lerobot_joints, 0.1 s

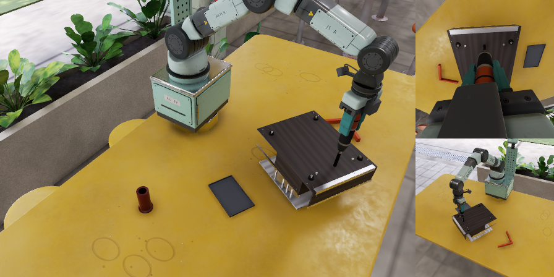R joints 5 46 1 65 -1 69 18, 603 -79 304, 0 0 -100, -39 -92 0, 34. Camera 673 -879 911, -42 60 -68, 82 57 0
{"j1.pos": 5.3, "j2.pos": 46.1, "j3.pos": 1.1, "j4.pos": 64.7, "j5.pos": -0.7, "j6.pos": 69.5, "j7.pos": 18.4, "grip.pos": 36}

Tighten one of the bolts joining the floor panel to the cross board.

{"j1.pos": 5.2, "j2.pos": 46.1, "j3.pos": 1.0, "j4.pos": 64.6, "j5.pos": -0.8, "j6.pos": 69.6, "j7.pos": 18.5, "grip.pos": 0}
